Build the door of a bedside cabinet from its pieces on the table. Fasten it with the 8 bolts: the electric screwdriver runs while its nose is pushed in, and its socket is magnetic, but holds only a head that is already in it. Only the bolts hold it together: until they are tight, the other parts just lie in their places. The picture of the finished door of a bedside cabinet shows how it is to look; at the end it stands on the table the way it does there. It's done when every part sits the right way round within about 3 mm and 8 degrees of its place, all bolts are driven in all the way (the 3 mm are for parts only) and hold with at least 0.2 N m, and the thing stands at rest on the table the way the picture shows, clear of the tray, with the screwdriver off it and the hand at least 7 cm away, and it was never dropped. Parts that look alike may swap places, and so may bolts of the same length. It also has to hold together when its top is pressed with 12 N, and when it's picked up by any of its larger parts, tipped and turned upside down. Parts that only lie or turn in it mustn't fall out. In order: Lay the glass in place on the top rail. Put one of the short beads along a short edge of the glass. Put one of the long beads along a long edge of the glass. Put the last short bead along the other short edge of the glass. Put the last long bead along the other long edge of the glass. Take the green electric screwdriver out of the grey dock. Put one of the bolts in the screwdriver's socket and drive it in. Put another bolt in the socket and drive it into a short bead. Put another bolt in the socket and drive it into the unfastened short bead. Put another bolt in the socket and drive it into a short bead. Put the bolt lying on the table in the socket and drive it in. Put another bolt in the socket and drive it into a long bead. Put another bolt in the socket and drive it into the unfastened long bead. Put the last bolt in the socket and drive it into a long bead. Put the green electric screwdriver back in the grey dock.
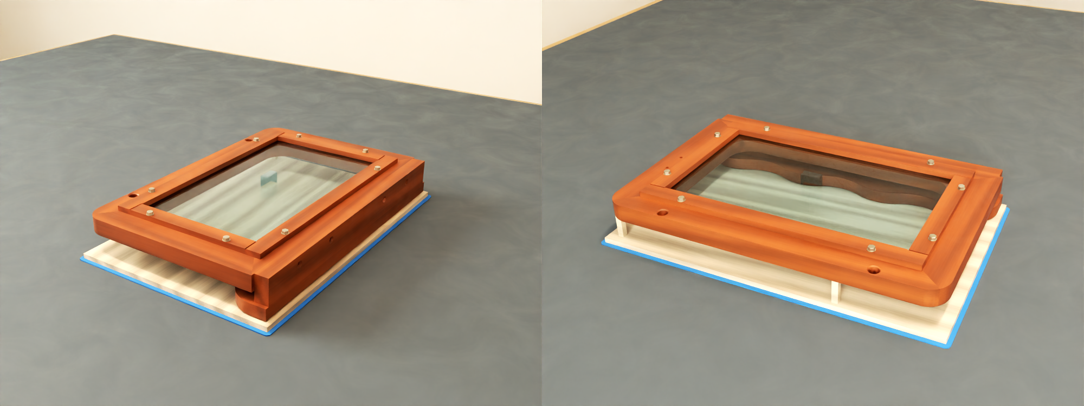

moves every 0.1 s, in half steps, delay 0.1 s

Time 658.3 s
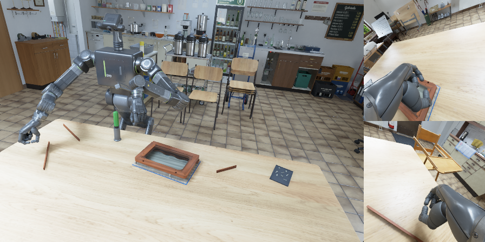C527 R310678496510598483410501456008t517531604i518564606m506543572r490540564l479539558e299634589 L445637504483598493457499590014t517473606i518432607m506456574r490460566l479461559e506624564

R501552490500512500500m500500502r500500502l500500502
R500540494
R500530498
R498516500498502500500
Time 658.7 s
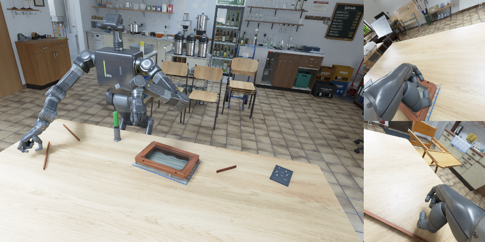C527 R310686494509598483408501461016t517526606i517568607m506543574r490540566l479539560e303636587 L445637504483598493457499590014t517473606i518432607m506456574r490460566l479461559e506624564

hold
R500500500
hold
hold
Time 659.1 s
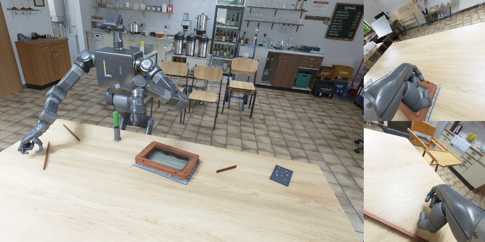C527 R310688494509598482408501462016t517526606i517568607m506543574r490540566l479539560e304637587 L445637504483598493457499590014t517473606i518432607m506456574r490460566l479461559e506624564

R500496502
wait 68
R500500502500500502500
R502508504500500506500
R504516506499500510500
